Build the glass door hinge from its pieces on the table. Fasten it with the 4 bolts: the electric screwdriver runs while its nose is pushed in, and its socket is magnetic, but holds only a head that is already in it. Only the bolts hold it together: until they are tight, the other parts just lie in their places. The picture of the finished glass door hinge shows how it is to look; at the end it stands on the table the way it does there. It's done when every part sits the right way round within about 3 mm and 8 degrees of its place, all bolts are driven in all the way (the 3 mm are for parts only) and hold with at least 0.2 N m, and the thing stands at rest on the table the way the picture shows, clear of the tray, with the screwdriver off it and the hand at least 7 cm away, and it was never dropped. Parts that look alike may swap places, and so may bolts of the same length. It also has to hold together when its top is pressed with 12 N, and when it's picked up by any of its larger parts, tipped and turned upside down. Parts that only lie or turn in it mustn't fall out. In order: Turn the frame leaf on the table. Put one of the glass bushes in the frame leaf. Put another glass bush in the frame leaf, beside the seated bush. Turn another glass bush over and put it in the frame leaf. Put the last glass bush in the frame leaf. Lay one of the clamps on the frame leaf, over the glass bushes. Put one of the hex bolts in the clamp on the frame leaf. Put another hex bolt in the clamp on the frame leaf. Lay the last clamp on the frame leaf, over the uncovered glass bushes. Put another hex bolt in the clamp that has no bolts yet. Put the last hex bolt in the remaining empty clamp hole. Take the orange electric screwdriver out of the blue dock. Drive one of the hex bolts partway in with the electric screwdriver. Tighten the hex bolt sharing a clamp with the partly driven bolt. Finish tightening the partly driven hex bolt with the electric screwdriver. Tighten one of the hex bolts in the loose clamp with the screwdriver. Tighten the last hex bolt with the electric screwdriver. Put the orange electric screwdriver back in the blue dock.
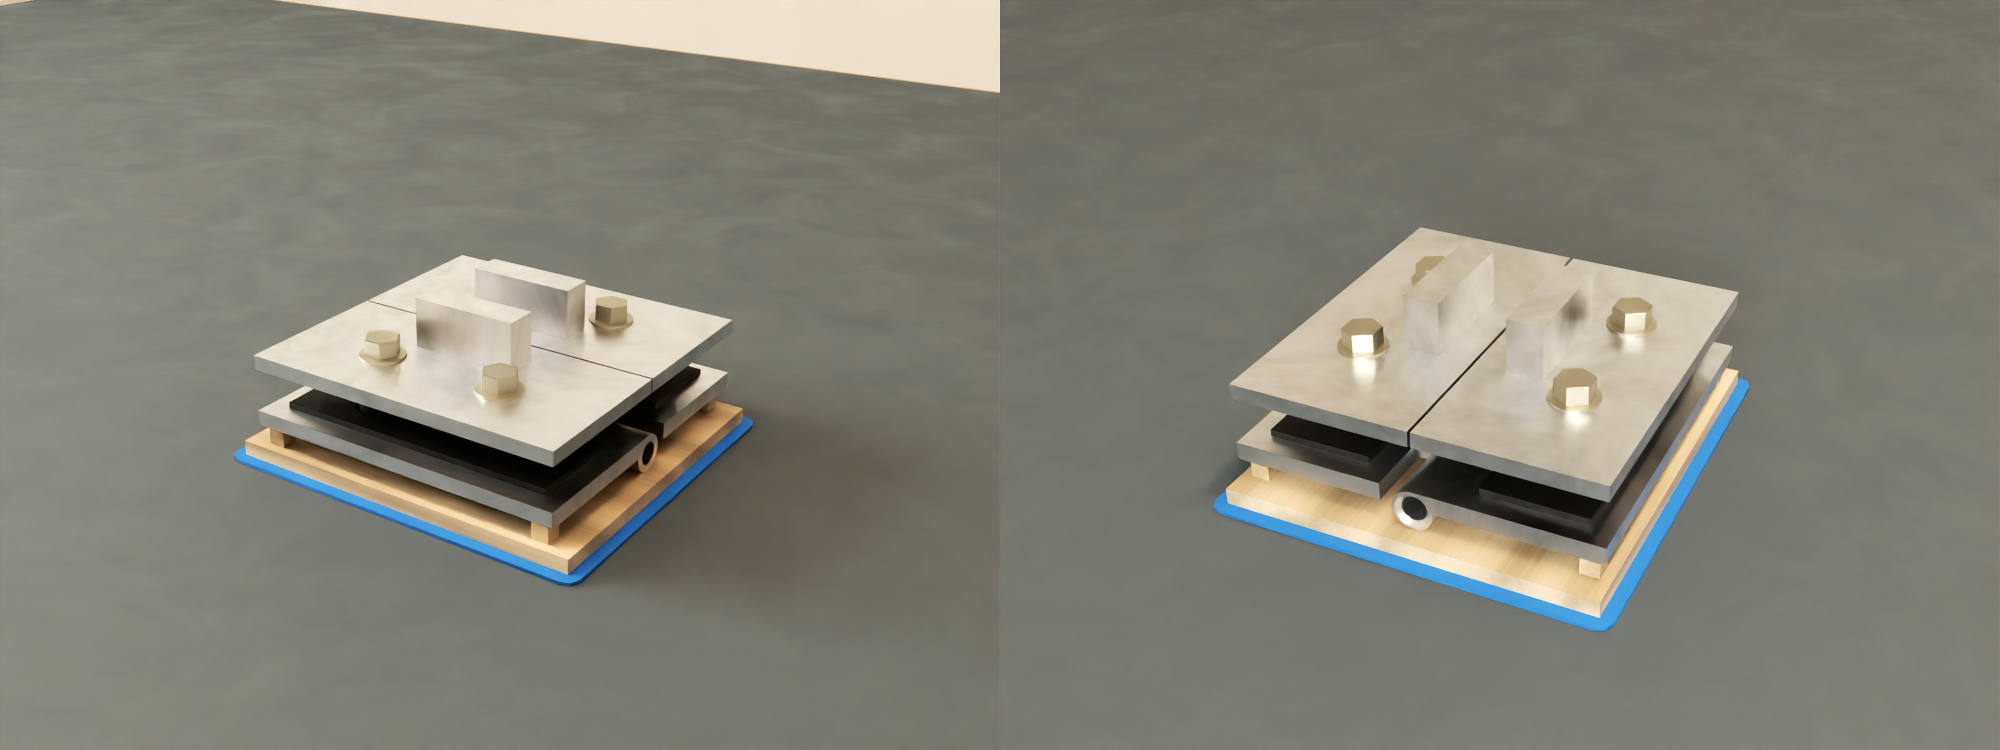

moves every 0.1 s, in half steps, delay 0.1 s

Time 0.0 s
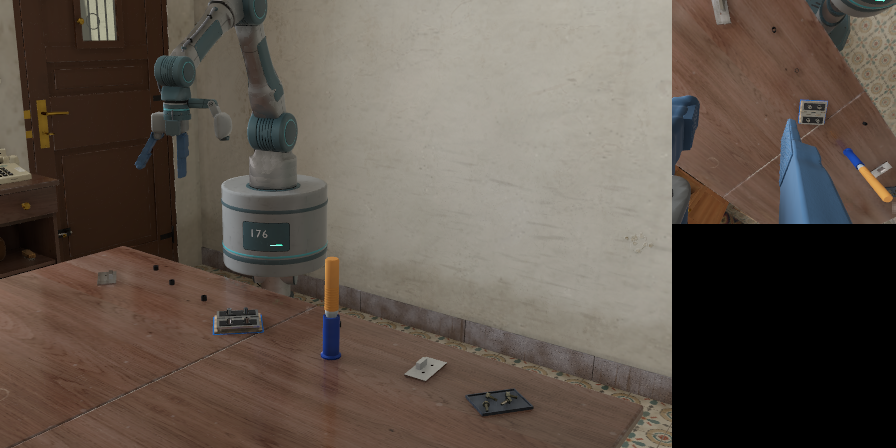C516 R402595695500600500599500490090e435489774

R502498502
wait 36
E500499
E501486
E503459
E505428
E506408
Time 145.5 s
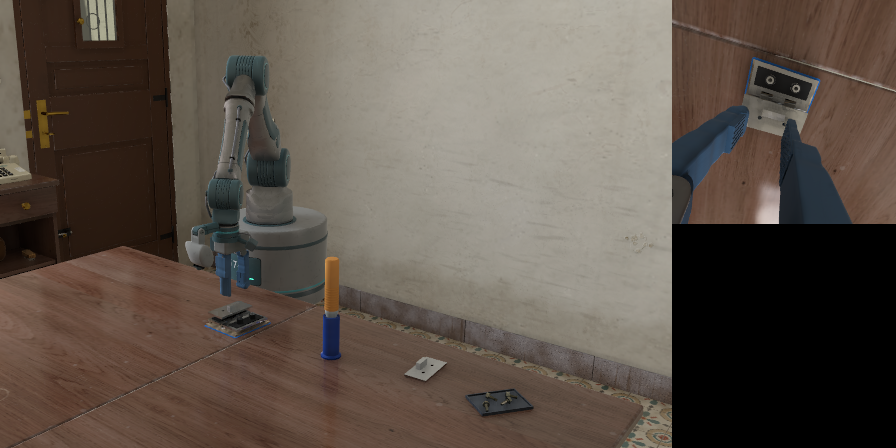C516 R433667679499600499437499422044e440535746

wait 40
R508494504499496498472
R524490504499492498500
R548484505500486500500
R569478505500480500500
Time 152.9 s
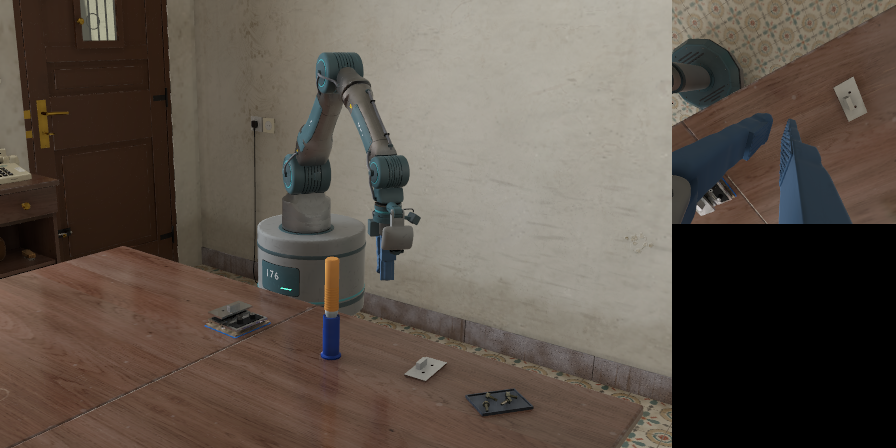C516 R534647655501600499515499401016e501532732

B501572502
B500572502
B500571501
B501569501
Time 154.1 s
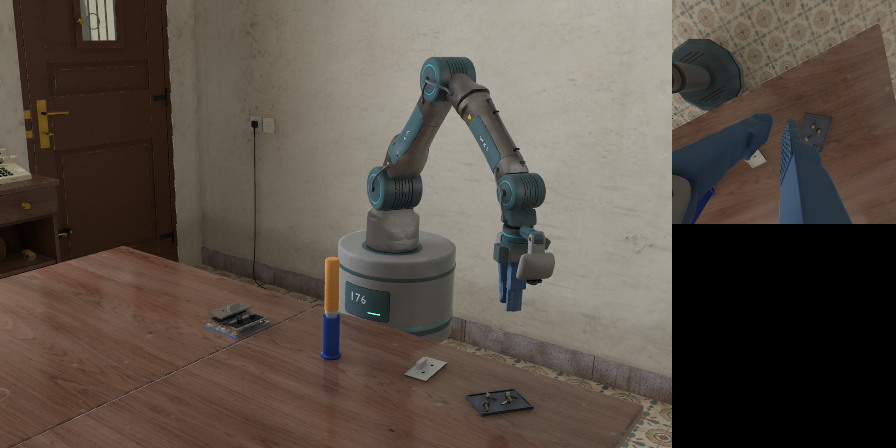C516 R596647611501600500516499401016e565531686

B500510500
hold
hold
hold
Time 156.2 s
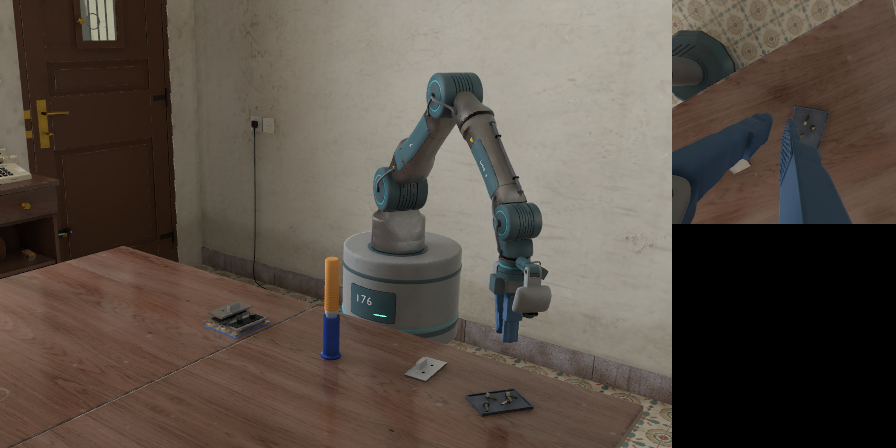C516 R590664599501600500515500401016e567543670

R478540474
R482526483
R491512493
R498502500
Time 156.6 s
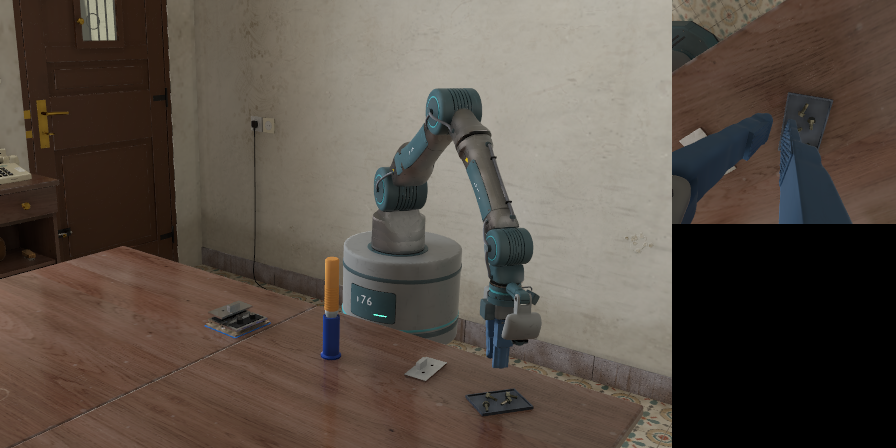C516 R585673593501600500514499401016e566549665

R500496502500500500500
hold
hold
hold
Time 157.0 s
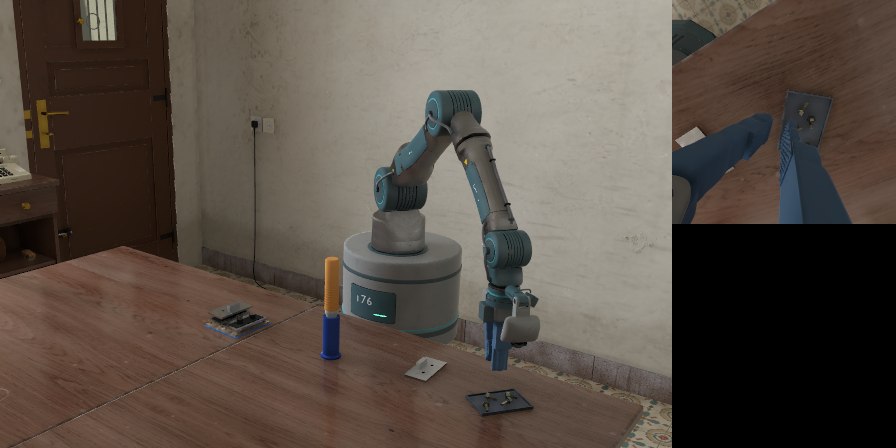C516 R585673593501600500514500401016e566549665

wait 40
R499498504500498500503
R498498502498492502503
R496496501498484502503
R494494499497476504496
R490494498495470503500
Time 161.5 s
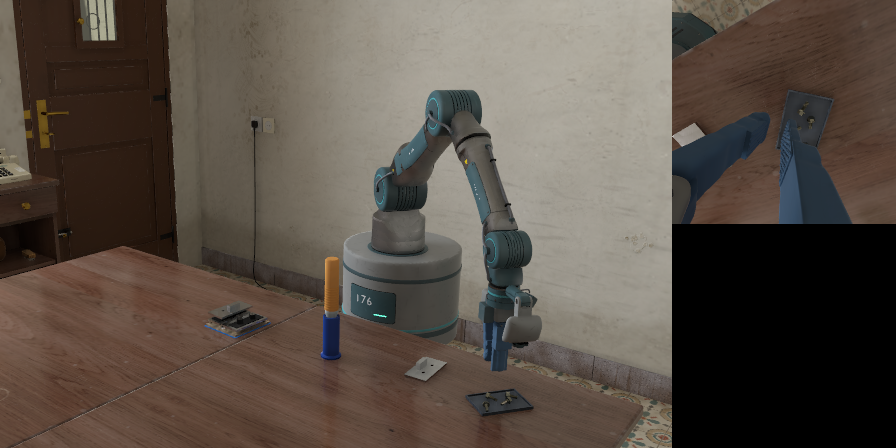C516 R585673593500600499520499402020e566549665

R490494497495466505500
R490494497494464504500
R493494497494464504500
R492494498494464504500
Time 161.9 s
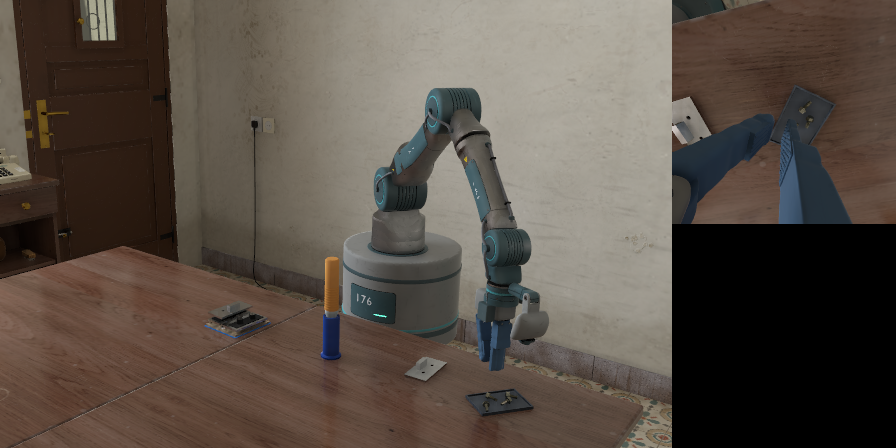C516 R583672591497600495544497410014e566548666

R491492500494464503500
R491494499494464501500
R494494498494466501500
R494494498493466502500
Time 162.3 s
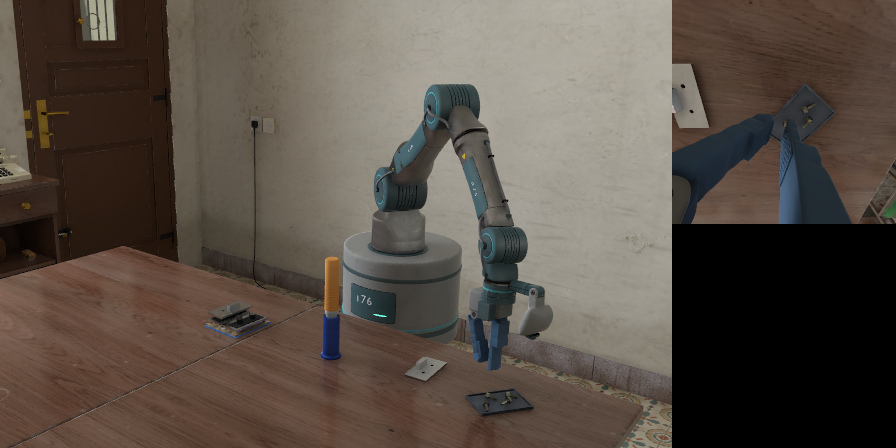C516 R581671590498599490568494427015e565545667

R493492499494464503500
R493492498493464501500
R493494498493464500500
R494494499493464500500
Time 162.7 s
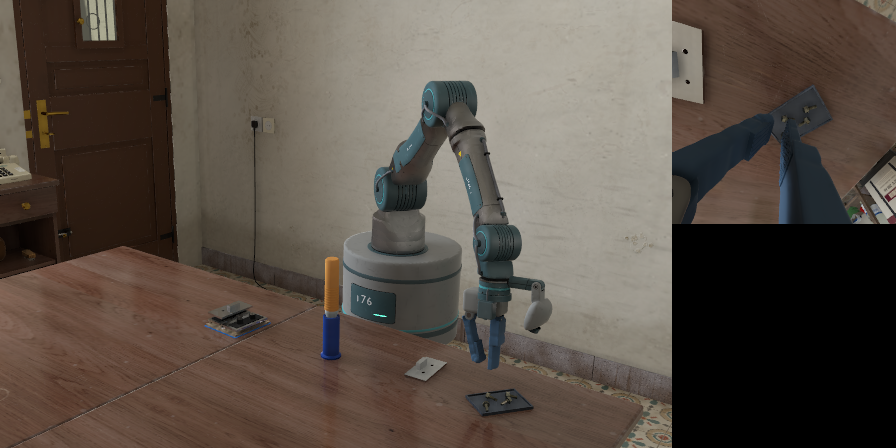C516 R580671589500599484585492448015e563543669

R496492498493464499500
R496494500495466498500
R496494500495466498500
R495494497493464498500
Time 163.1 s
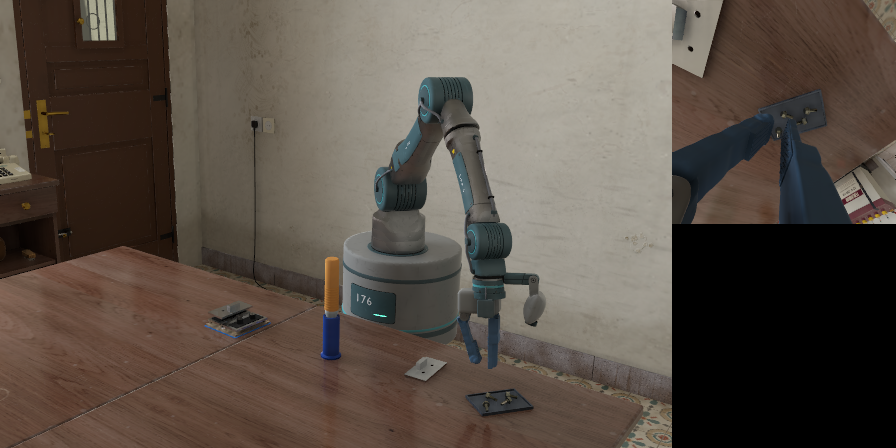C516 R579670589504598481595490470015e561542670

R495492497493464498500
R498494498493464497500
R498494498494464497500
R496494498494464496500
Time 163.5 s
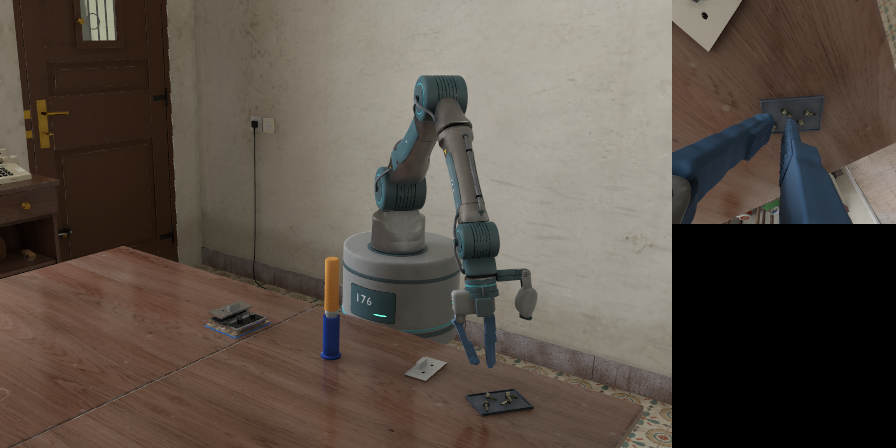C516 R578669587511597478599488497015e559541670

R494494498494464496500
R496496500494464496500
R496496499494464497500
R496496499495464497500
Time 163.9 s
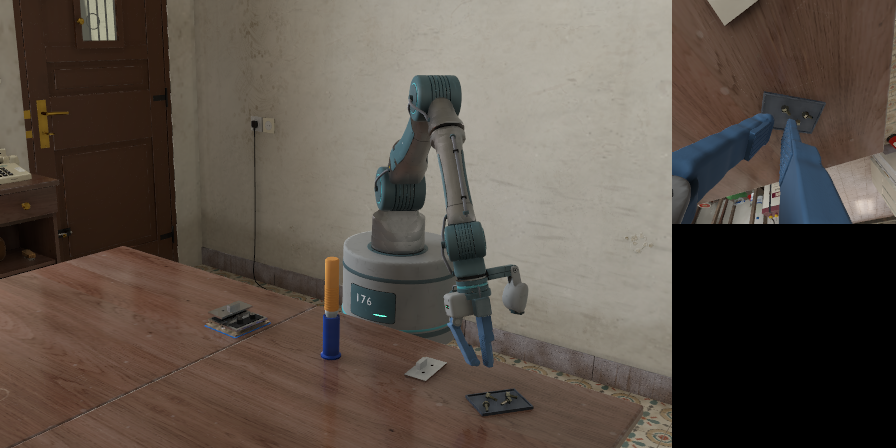C516 R577669587520595478595486527015e555541669

R496494501497464495500
R494494500498464495500
R494496499496464494500
R496496500496464494500
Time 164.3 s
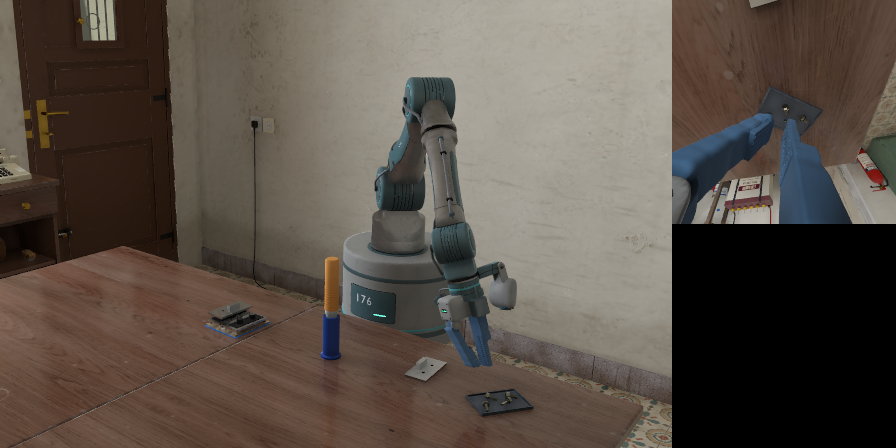C516 R577668586527594482586485548015e552542668

R496498500497464494500
R498500499497464493500
R497504500498464493500
R499506501497466495500
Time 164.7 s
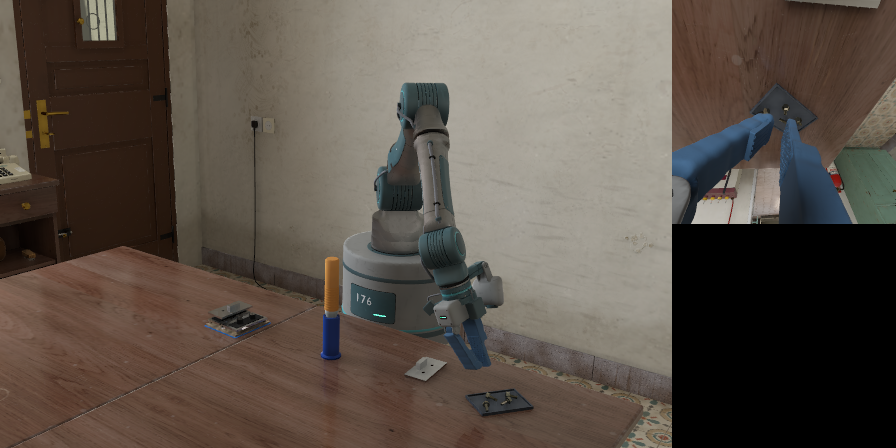C516 R576669585536593489567482572015e548547664

R501506504497468494500
R507508505499474496500
R510516503
R510520503
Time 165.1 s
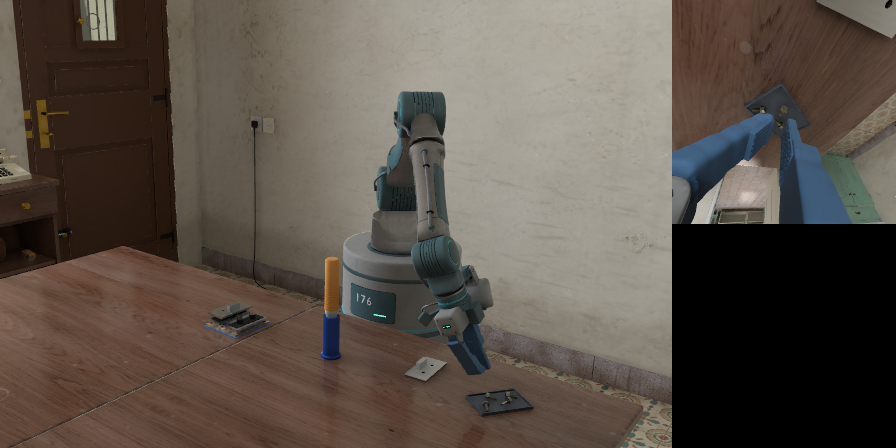C516 R576671585541591496550481584015e547550661

R506510501500500500500
hold
hold
hold
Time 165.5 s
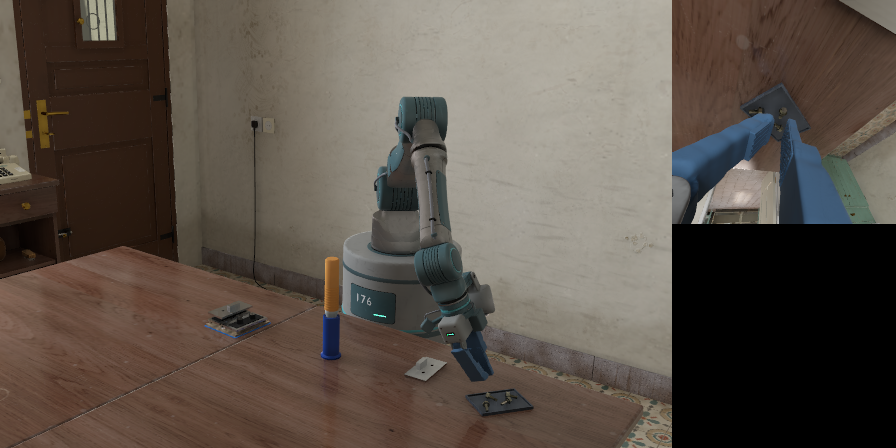C516 R578674585541591497549481585015e548552659

R499496503
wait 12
R499498503
R502500503503500505500
R502502503508500512500
R503506505512500518500
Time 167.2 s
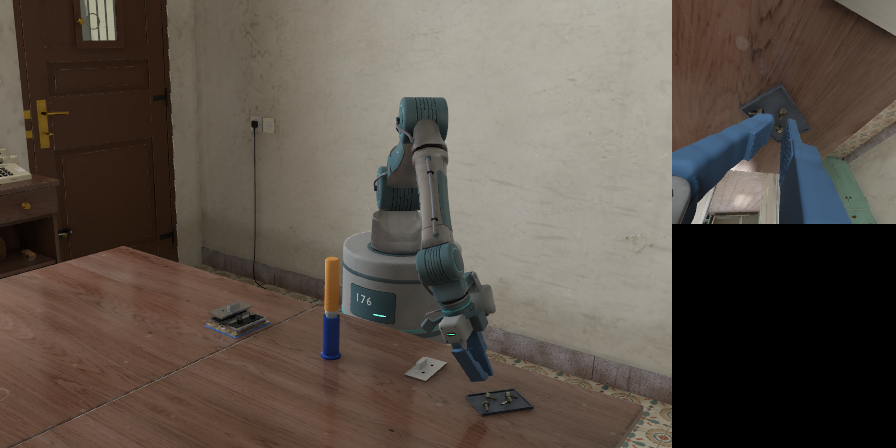C516 R578674585539592498550481585015e549553659

R503508508516502523500
R503510505518502526500
R503510505520502530500
R502510503521502530500
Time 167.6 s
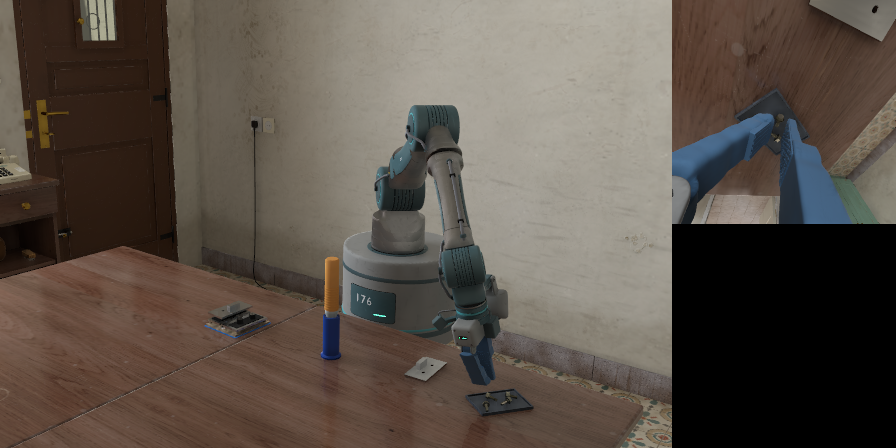C516 R579677586520597512555479581015e556559656

R503510505521500529500
R503510505521500529500
R503510505519502531500
R502510506518502529500
